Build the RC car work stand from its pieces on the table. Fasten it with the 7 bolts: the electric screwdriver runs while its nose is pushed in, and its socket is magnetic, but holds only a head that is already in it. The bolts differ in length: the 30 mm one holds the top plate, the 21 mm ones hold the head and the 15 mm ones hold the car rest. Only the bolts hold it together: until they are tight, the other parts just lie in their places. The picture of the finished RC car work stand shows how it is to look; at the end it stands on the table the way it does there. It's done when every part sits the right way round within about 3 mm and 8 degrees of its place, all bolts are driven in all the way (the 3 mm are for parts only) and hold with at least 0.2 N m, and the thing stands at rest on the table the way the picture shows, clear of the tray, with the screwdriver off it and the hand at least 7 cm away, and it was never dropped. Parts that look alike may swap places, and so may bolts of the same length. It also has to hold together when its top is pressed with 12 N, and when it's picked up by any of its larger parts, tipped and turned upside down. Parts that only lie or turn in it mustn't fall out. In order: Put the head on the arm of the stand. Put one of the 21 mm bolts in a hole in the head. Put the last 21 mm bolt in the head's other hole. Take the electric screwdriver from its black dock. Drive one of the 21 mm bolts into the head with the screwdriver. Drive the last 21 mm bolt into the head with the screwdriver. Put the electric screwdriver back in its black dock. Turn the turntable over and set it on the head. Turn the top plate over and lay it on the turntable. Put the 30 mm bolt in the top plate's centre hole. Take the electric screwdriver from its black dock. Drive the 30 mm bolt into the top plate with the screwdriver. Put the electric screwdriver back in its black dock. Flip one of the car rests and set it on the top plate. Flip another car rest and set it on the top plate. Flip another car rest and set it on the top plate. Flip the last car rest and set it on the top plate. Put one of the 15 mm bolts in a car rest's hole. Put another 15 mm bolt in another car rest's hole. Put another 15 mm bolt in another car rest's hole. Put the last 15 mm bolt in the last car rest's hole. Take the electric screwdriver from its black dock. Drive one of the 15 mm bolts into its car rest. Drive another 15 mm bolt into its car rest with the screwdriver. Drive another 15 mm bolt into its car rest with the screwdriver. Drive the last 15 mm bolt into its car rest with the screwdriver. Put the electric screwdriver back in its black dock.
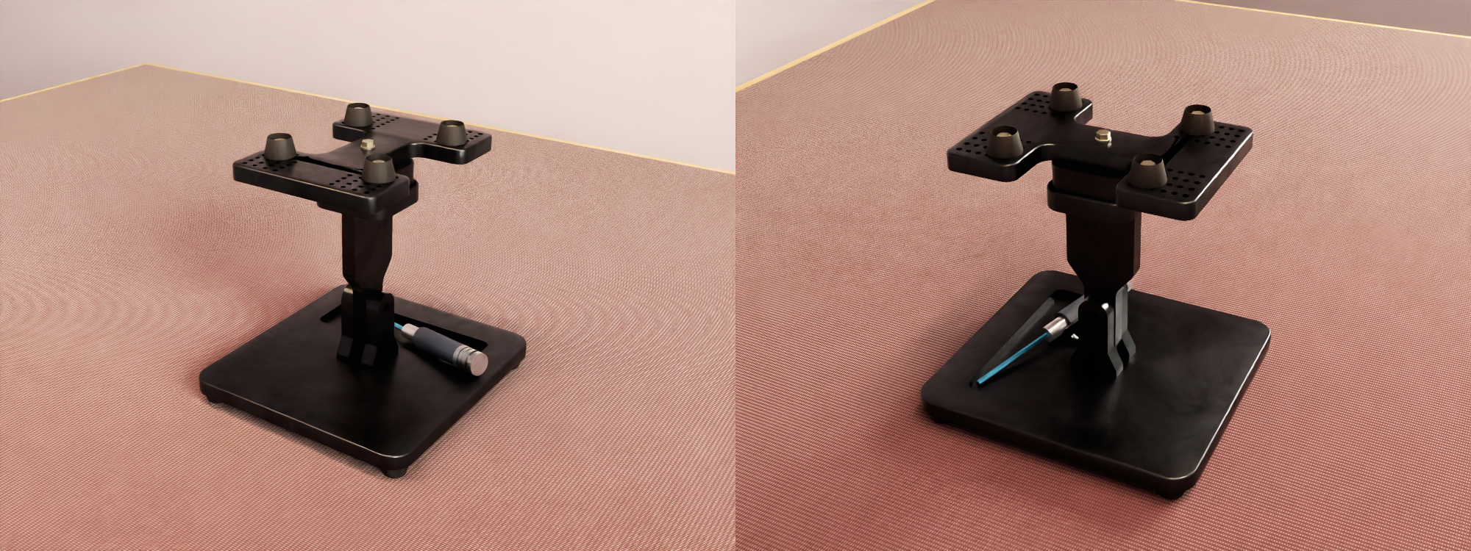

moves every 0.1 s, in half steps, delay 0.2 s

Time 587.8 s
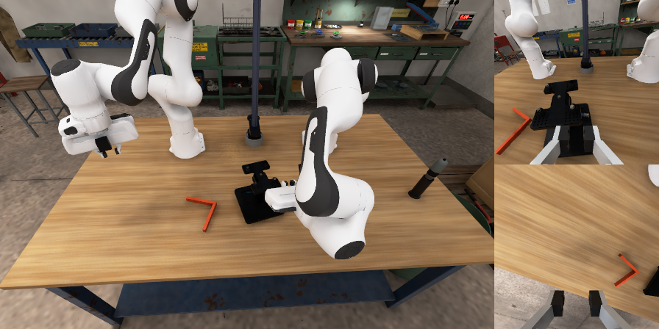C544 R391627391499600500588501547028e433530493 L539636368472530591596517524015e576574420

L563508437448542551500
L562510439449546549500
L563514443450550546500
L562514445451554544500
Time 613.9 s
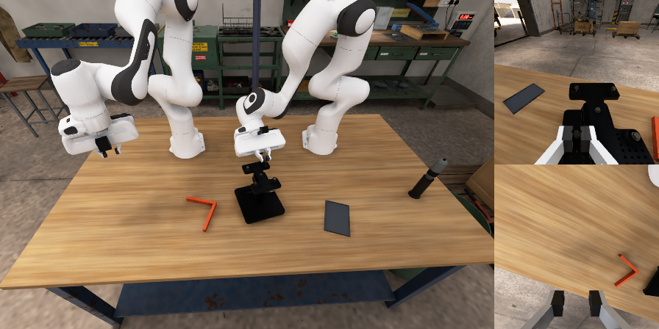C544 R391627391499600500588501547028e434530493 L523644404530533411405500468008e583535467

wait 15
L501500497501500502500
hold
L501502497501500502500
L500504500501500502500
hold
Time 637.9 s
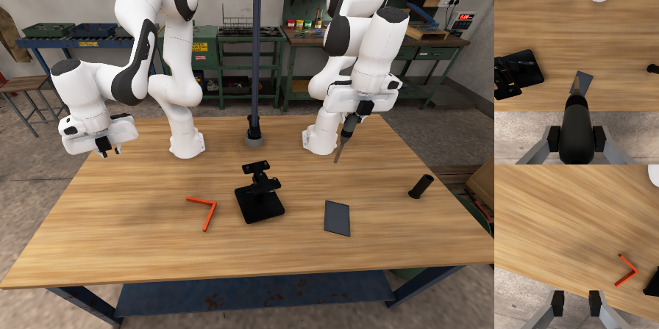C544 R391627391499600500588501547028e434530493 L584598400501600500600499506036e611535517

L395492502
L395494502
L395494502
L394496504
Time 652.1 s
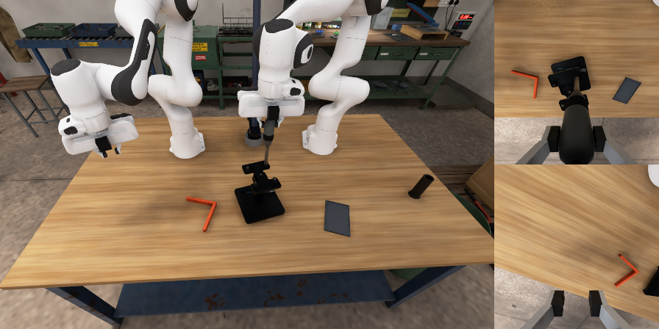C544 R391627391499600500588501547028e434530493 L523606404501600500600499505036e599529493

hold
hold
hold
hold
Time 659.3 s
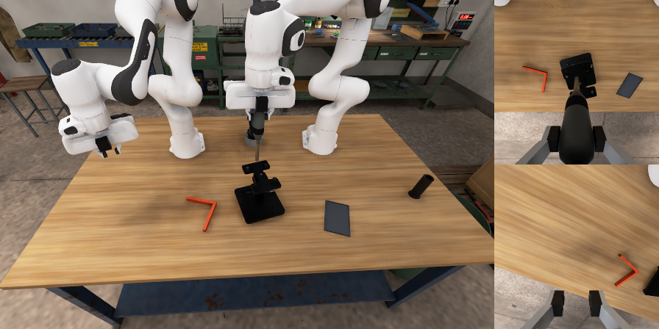C544 R391627391499600500588501547028e434530493 L512596399501600501600499506036e596529486

L485512492
L495506497
hold
hold
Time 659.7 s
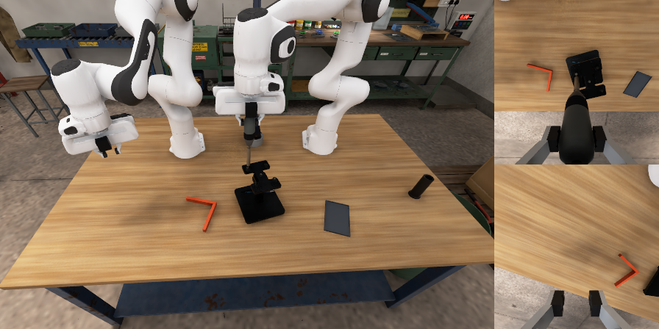C544 R390627391499600500588501547028e434530493 L506599396500600500600500506036e593530478

L500496500
hold
hold
hold
hold
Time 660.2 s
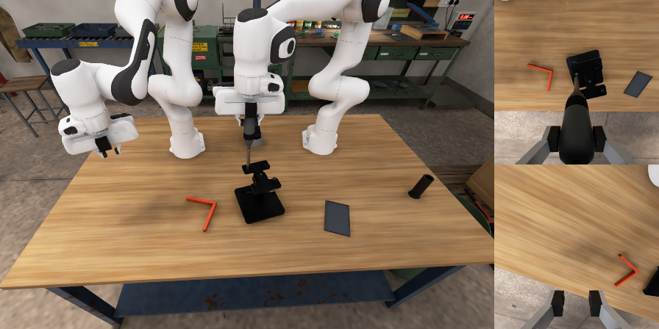C544 R391627391499600500588501547028e433530493 L506599396500600500600500506036e593530478

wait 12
L499502503
L500506506
L499510511
L501510510
L501508508
L501506502
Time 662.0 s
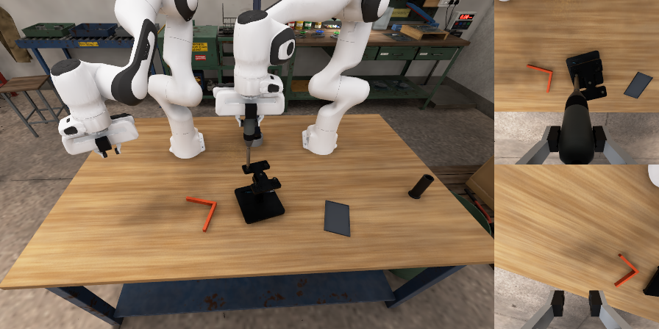C544 R391627391499600500588501547028e433530493 L506601397500600500600500506036e593530479

hold
L500500500
hold
hold
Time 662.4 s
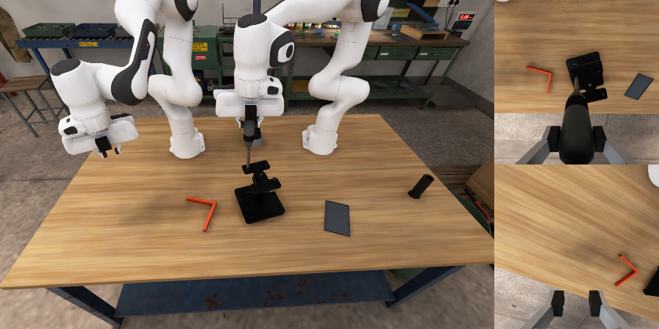C544 R391627391499600500588501547028e433530493 L506602398500600500600500506036e593530479

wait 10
L499500498
L499502498
hold
L500502500
hold
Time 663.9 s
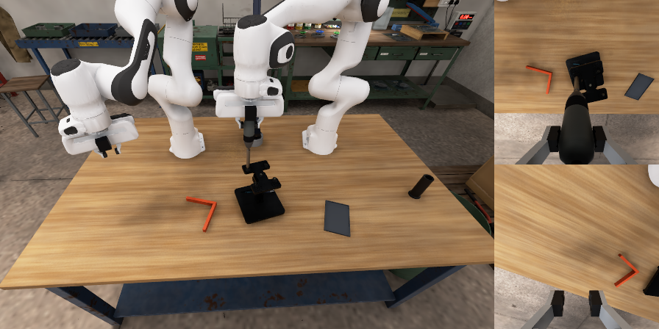C544 R391627391499600500588501547028e434530493 L506603398500600500600500506036e593530479

hold
L500502500
hold
hold
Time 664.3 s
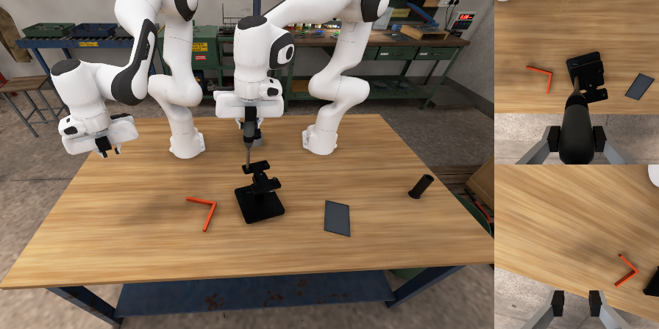C544 R391627391499600500588501547028e433530493 L506603398500600500600500506036e593530479

L502504499
hold
hold
hold
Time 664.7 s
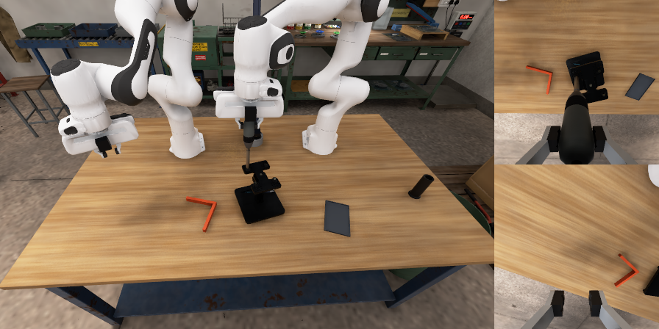C544 R391627391499600500588501547028e433530493 L506603398499600500600501506036e593530479

hold
hold
hold
hold
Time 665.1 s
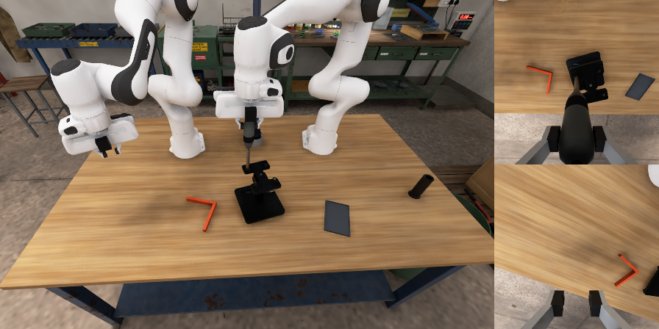C544 R391627391499600500588501547028e433530493 L506603398499600500600501506036e593530479

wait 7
L500502500499502498500
L500496500499504498500
L499490498499512498500
L496480495500534500500
L495478491500548500500
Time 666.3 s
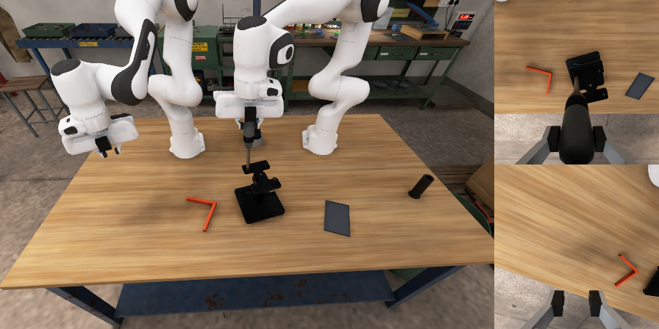C544 R391627391499600500588501547028e434530493 L506603398500600500600500504036e593530478

L495482491500546500500
L496488495500534500500
L497494499500518500500
L499496498
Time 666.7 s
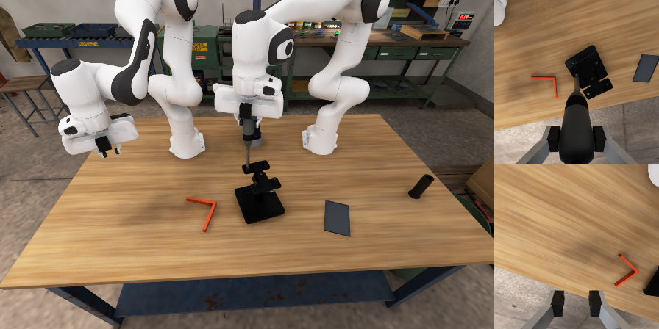C544 R391627391499600500588501547028e434530493 L505600396500600500597500476036e593530477

hold
L500498500
hold
hold
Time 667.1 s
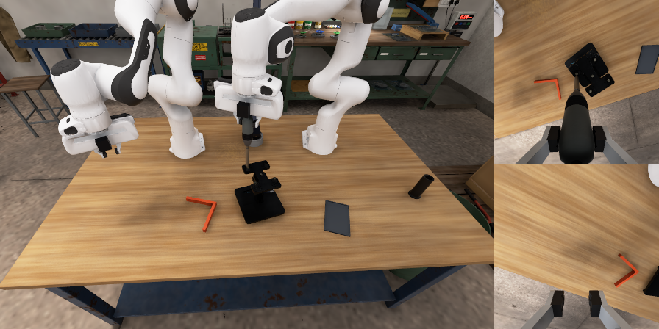C544 R391627391499600500588501547028e434530493 L505599396500600500595500468036e592530477

hold
hold
hold
hold
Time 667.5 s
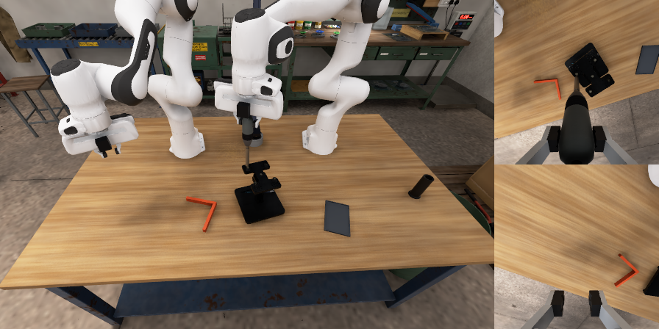C544 R391627391499600500588501547028e433530493 L505599396500600500595500468036e592530477

hold
hold
hold
hold
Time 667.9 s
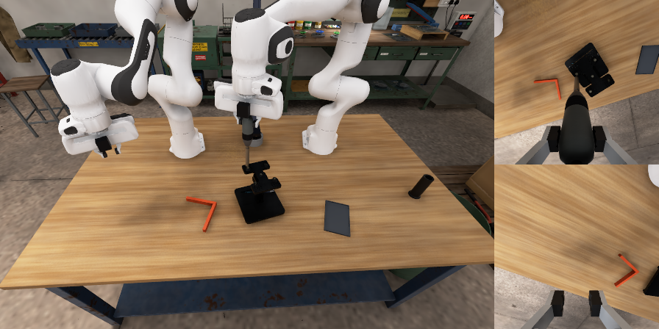C544 R391627391499600500588501547028e433530493 L505599396500600500595500468036e592530477

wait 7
L501502504
L504506507
L503510509
L503512508
L502512506500502500500
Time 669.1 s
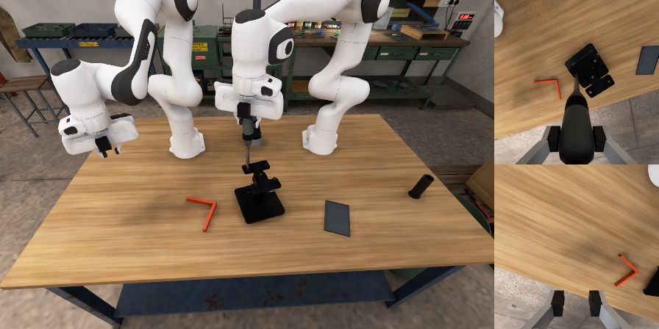C544 R391627391499600500588501547028e433530493 L505600396500600500595500468036e593530478

hold
hold
hold
L500500500
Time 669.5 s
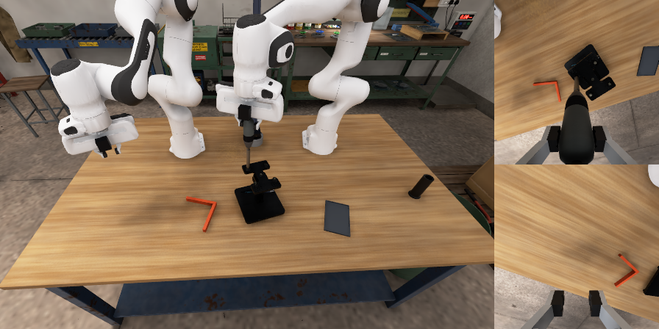C544 R391627391499600500588501547028e433530493 L506602398500600500594500467036e593530478

hold
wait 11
L500500500
L500502500
hold
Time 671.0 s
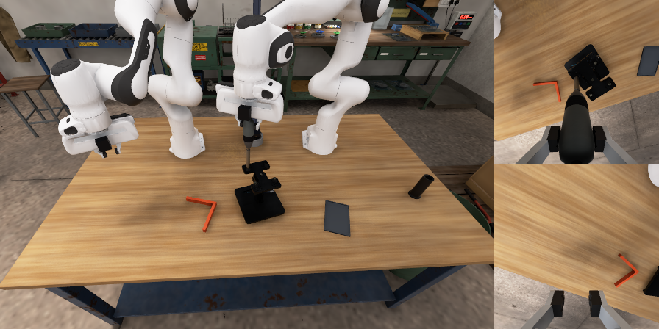C544 R391627391499600500588501547028e433530493 L506603398500600500594500467036e593530478

hold
L500500500
hold
L500502500
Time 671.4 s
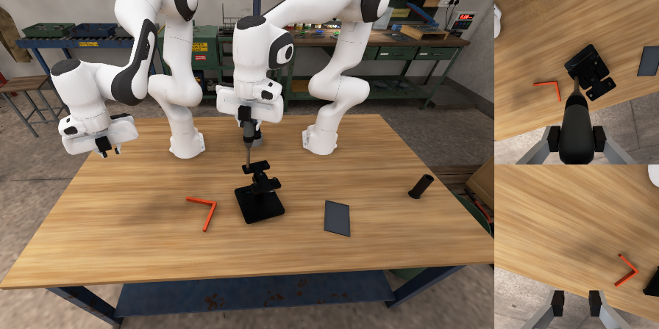C544 R391627391499600500588501547028e433530493 L506603398500600500594500467036e593530478

hold
hold
hold
hold
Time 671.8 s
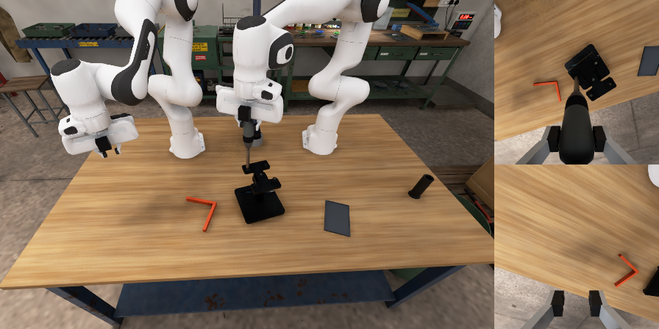C544 R391627391499600500588501547028e433530493 L506603398500600500594500467036e593530478

hold
hold
hold
hold
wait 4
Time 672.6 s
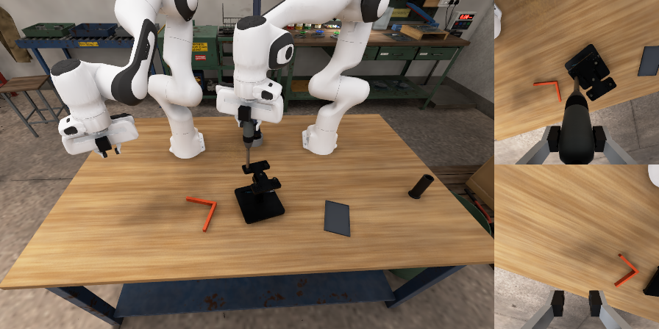C544 R391627391499600500588501547028e433530493 L506603398500600500594500467036e593530478

hold
hold
hold
hold
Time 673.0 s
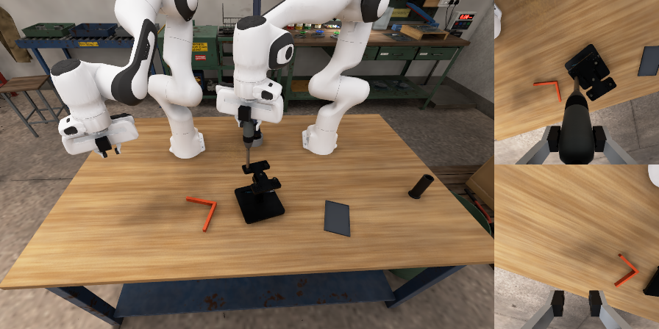C544 R391627391499600500588501547028e433530493 L506603398500600500594500467036e593530478

L500494500499498503500
L500490500501496502500
L501482496500484500500
L502478493499462498500
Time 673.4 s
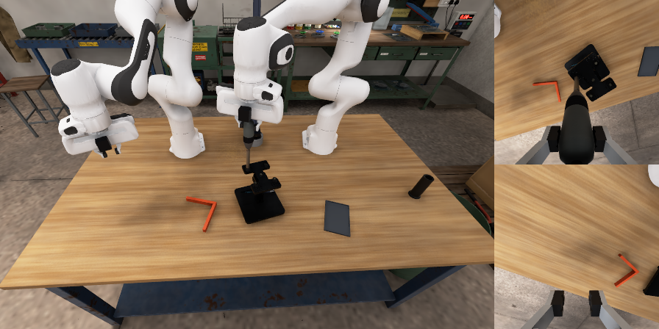C544 R391627391499600500588501547028e433530493 L506603398500600500595500468036e593530478

L501478491500450500500
L501484491500456500500
L502490493500470500500
L501494497500486500500
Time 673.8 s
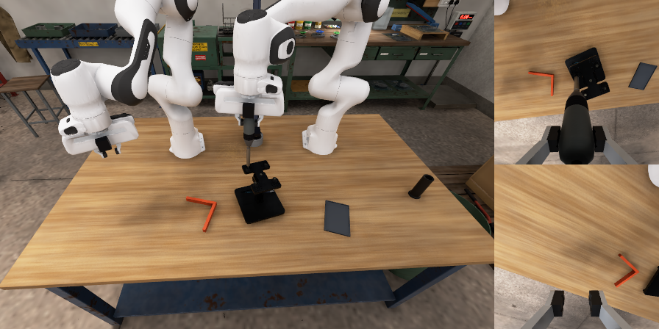C544 R391627391499600500588501547028e433530493 L506600397500600500600500495036e593530478

hold
hold
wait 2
L500498500500498500500
hold
